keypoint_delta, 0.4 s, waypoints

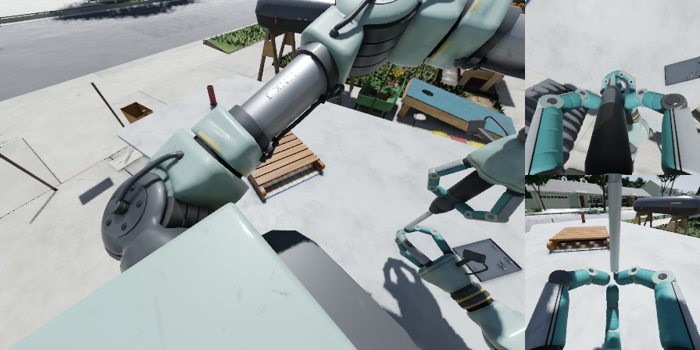R 385 478 191, -34 14 93, 83 50 23, 10, tips 0 -13 133, 11 6 133, -12 7 133. L 388 312 190, -1 100 2, 90 0 44, 28, tips 0 21 132, 19 -13 133, -18 -11 132. Base. Head 50 50. Camera 1347, 0 77 64, 100 0 0

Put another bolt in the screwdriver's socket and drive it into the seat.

R500500500504502501496498499t500500500i500500500m500500501 L501490500486500494512500507t500485488i481512487m518511486 B500500500 E499500
